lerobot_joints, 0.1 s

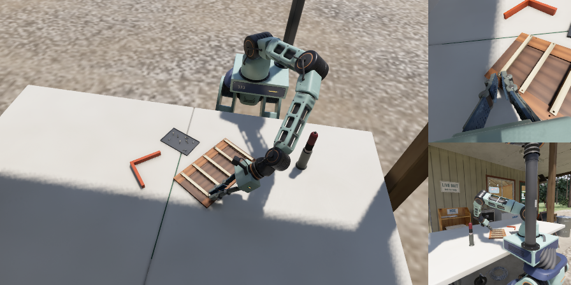R joints -36 68 -45 78 -7 44 95, 661 -91 35, 17 -70 -70, -97 -25 1, 12. Torso joints 280. Base. Camera 1290 -49 1035, -66 -6 -75, -15 99 5
{"j1.pos": -36.3, "j2.pos": 67.9, "j3.pos": -45.1, "j4.pos": 77.6, "j5.pos": -7.4, "j6.pos": 44.0, "j7.pos": 95.5, "grip.pos": 8, "t1.pos": 280.0, "forward.pos": 0.0, "left.pos": 0.0, "turn_left.pos": 0.0}

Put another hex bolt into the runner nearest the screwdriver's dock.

{"j1.pos": -36.4, "j2.pos": 67.3, "j3.pos": -45.2, "j4.pos": 77.9, "j5.pos": -7.5, "j6.pos": 44.2, "j7.pos": 95.2, "grip.pos": 8, "t1.pos": 280.0, "forward.pos": 0.0, "left.pos": -0.1, "turn_left.pos": 0.0}
